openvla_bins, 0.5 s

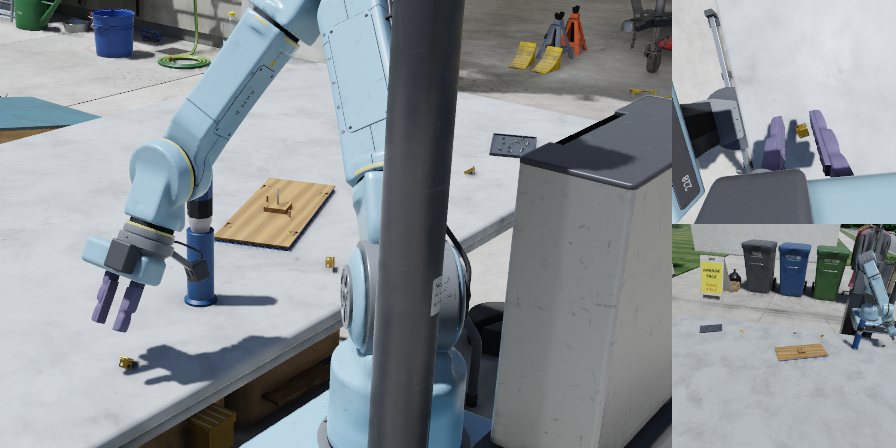R -264 118 1295, -32 95 -4, -81 -25 53, 26. Base. Camera 680, 4 -93 -37

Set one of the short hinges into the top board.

140 148 161 120 97 119 93 128 128 128
